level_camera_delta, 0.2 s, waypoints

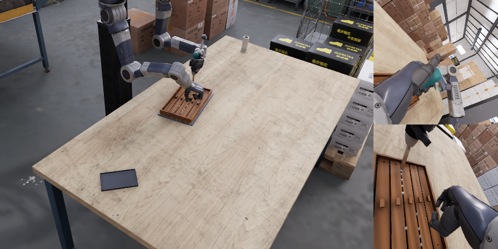R 106 1050 1518, 0 100 0, 88 0 47, 4, tips 18 33 106, 18 61 108, 6 44 75, -10 40 66, -21 39 60. L 68 895 1658, -75 -20 -63, -64 -5 77, 0, tips 65 -96 78, 21 -45 88, 5 -38 81, -11 -36 76, -30 -55 79. Base. Camera 1115, 4 62 78, 100 -7 0

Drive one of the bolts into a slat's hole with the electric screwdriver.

R500500500500501500499t500500500i500499500m500500500r500500500l500500501 L501503500500500499500t499501501i500500494m500499495r500499499l500500499 B500501500
